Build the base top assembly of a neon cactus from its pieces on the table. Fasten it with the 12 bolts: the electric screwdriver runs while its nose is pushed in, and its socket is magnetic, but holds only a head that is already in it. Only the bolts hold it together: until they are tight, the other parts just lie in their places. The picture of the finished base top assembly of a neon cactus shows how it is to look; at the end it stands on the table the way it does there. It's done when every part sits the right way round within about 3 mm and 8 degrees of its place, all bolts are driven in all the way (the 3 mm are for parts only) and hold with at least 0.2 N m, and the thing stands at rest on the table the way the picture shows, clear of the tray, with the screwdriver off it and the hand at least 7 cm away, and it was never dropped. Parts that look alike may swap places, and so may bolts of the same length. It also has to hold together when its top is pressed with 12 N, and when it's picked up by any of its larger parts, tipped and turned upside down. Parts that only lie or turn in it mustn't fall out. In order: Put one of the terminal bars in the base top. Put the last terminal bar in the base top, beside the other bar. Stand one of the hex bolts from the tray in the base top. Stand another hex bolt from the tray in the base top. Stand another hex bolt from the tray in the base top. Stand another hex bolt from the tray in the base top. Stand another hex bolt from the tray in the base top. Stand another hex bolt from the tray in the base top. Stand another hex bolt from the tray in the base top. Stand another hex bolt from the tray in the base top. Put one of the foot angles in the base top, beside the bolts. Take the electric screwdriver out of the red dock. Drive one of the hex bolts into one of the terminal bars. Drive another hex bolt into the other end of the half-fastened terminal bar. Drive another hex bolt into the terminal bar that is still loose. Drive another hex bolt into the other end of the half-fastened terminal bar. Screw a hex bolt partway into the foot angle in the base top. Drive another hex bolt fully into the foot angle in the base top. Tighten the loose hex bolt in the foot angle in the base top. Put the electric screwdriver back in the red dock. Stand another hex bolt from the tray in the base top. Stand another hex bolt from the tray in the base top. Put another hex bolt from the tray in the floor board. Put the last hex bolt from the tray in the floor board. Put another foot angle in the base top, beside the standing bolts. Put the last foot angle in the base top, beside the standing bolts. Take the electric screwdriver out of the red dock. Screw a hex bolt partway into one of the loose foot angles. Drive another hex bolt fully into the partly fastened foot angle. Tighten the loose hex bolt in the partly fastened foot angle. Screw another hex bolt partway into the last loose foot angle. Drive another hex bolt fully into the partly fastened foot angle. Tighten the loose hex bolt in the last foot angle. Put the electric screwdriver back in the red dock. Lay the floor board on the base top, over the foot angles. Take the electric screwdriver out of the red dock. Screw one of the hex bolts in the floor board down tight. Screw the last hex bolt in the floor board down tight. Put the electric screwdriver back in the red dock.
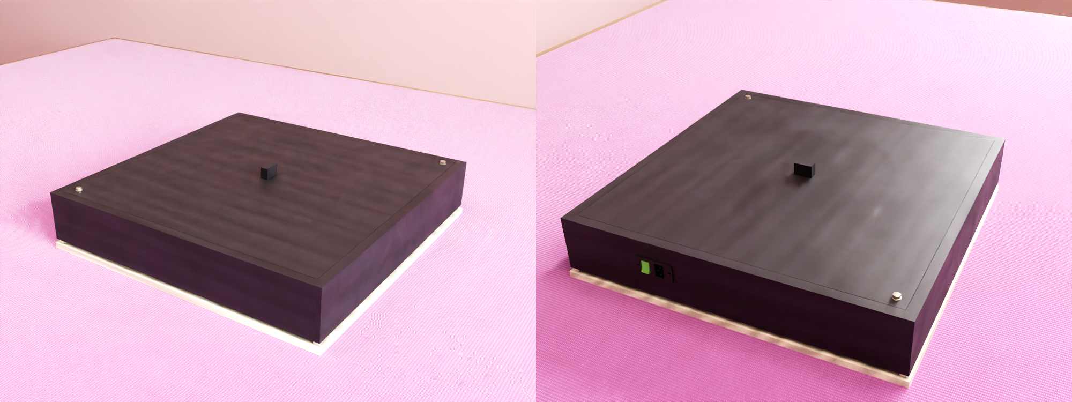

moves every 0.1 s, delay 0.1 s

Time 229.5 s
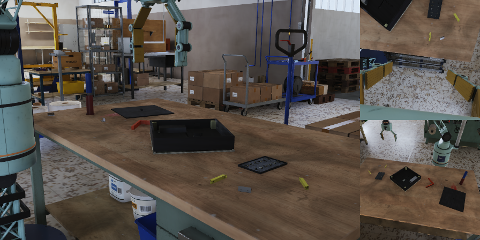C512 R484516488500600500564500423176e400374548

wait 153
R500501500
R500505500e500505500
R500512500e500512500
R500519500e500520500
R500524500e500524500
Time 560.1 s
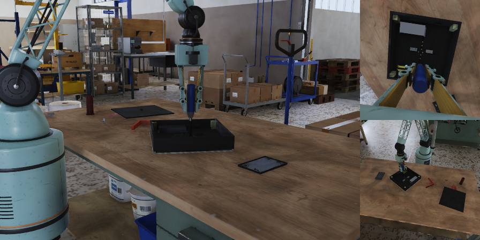C512 R510564599500600500599500513031e434392574

R500500500
hold
hold
hold
R500499500
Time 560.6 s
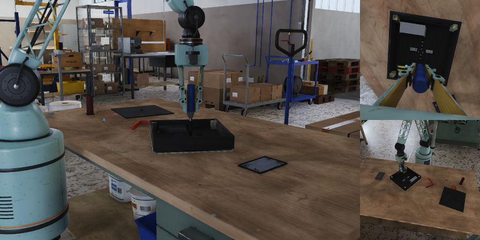C512 R510564599500600500599500513031e434392574

R500494500
R500488501
R500483501
R500482500
R500485500
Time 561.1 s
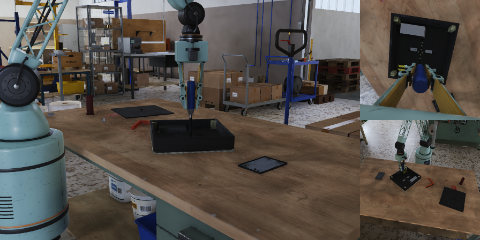C512 R510559599500600500599500513031e430390573

R500489500
R500494500
hold
hold
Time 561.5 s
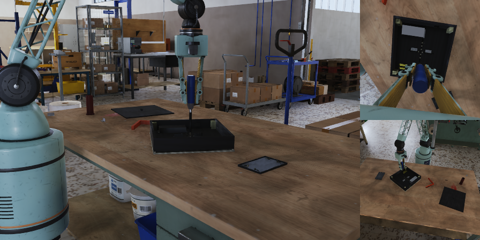C512 R510555599500600500599500513031e428389572

hold
hold
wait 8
R497499494
R492499486
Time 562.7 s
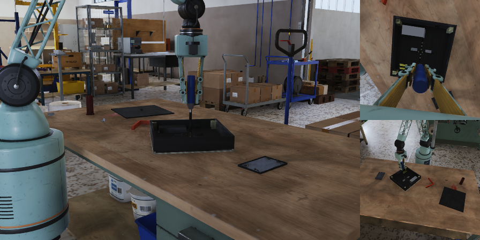C512 R509555598500600500599500513031e428389572

R486498477
R481499469
R481502468
R484505474
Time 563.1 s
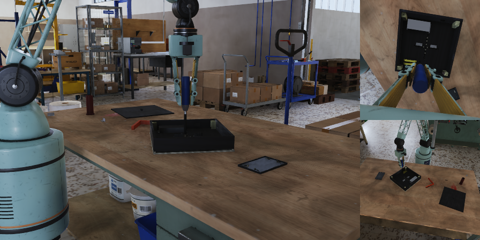C512 R502555587501600502599499513031e422386566

R490509485
R496510494
R500508500
hold
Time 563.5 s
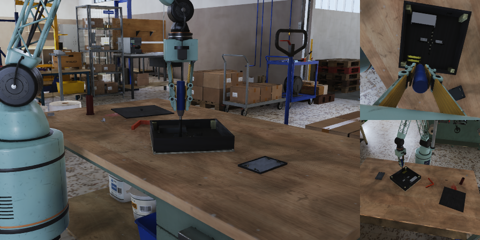C512 R500560583500600500599500513031e423386565

hold
hold
hold
hold
hold
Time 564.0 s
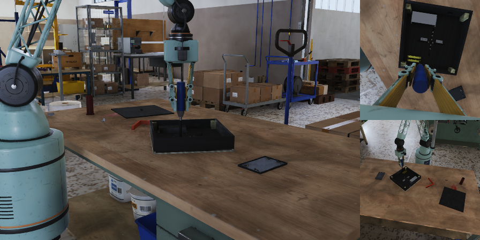C512 R500560583500600500599500513031e424386565

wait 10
R500500499
R501501499
hold
R500501500
hold
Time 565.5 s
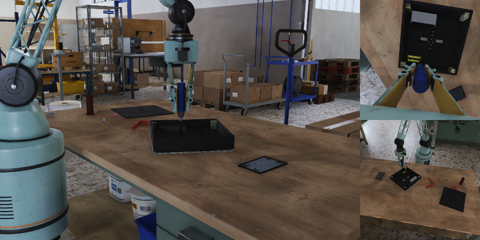C512 R500560582500600500599500513031e424387565

hold
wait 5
R501499500
R501498500
hold
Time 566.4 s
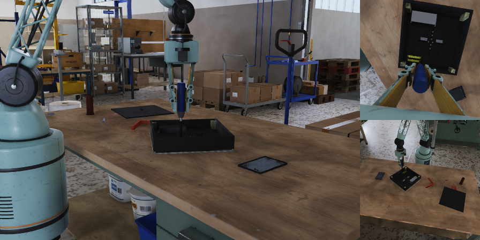C512 R500560582500600500599500513031e424387565

R500500500
hold
hold
hold
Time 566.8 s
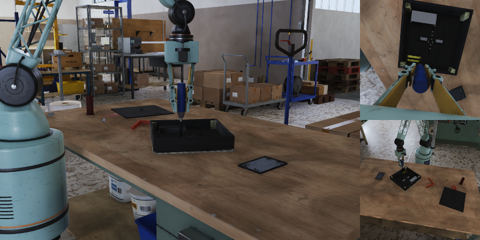C512 R500560582500600500599500513031e424387565

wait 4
R500500500
R500502500
R500504500
R500503499
R500501499
